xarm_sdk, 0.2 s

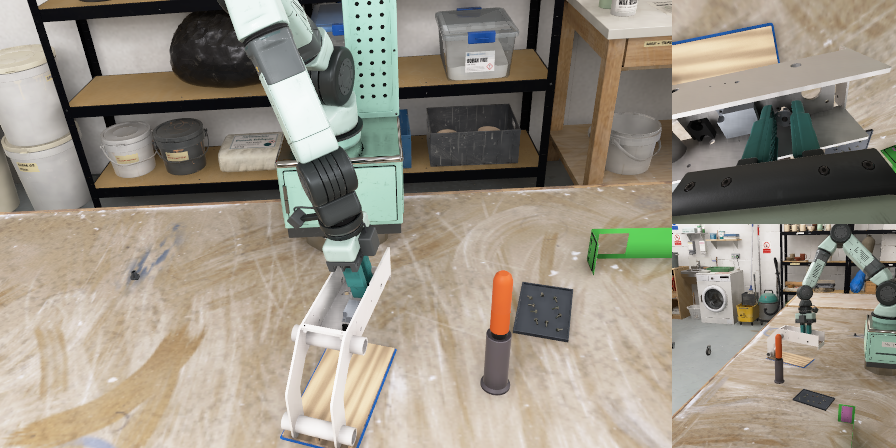R 391 46 910, -8 18 -98, -95 27 13, 20. Camera 1247 88 1579, -84 -8 -54, -4 100 -8
arm.set_servo_cartesian([391.2, 45.8, 909.8, 172.5, 8.6, -107.0])
arm.set_gripper_position(178)

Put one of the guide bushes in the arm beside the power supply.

arm.set_servo_cartesian([392.2, 45.8, 908.7, 172.5, 8.6, -107.0])
arm.set_gripper_position(0)
